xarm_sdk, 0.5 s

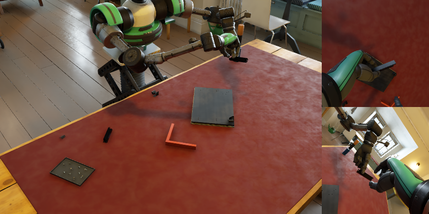R 566 135 1049, 9 55 -83, -25 82 52, 18, tips 16 24 124, 15 70 125, 6 44 74, -10 41 66, -21 39 59. L 539 213 983, 56 -66 -51, -2 -62 78, 1, tips 15 -36 125, 16 -60 126, 7 -45 65, -10 -42 57, -21 -41 52. Base. Camera 1410 -1023 1720, -62 54 -58, 66 75 0
right.set_servo_cartesian([565.7, 134.8, 1048.8, 147.9, 12.2, -170.2])
right.set_gripper_position(158)
right.move_thumb(15.6, 23.8, 124.2)
right.move_index(14.7, 69.5, 125.2)
right.move_middle(6.1, 43.8, 73.9)
right.move_ring(-9.6, 40.7, 65.8)
right.move_little(-21.5, 38.7, 59.4)
left.set_servo_cartesian([539.0, 213.2, 983.0, 123.2, -21.1, 27.0])
left.set_gripper_position(8)
left.move_thumb(15.3, -36.4, 124.7)
left.move_index(15.7, -60.1, 125.7)
left.move_middle(6.8, -44.7, 64.6)
left.move_ring(-10.1, -41.9, 57.4)
left.move_little(-21.4, -41.1, 52.5)
base.move(0.0, 0.0, 0.0)

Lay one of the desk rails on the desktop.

right.set_servo_cartesian([565.5, 143.5, 1048.9, 147.9, 12.2, -169.1])
right.set_gripper_position(163)
right.move_thumb(15.4, 23.6, 124.2)
right.move_index(14.7, 69.4, 125.2)
right.move_middle(6.1, 43.8, 74.0)
right.move_ring(-9.6, 40.8, 65.8)
right.move_little(-21.4, 38.7, 59.4)
left.set_servo_cartesian([548.0, 177.9, 996.9, 117.2, -21.3, 27.5])
left.set_gripper_position(3)
left.move_thumb(15.8, -43.6, 121.7)
left.move_index(16.8, -52.4, 123.5)
left.move_middle(6.8, -44.6, 64.4)
left.move_ring(-10.2, -42.1, 57.1)
left.move_little(-21.1, -41.1, 52.5)
base.move(0.1, -0.1, 0.0)
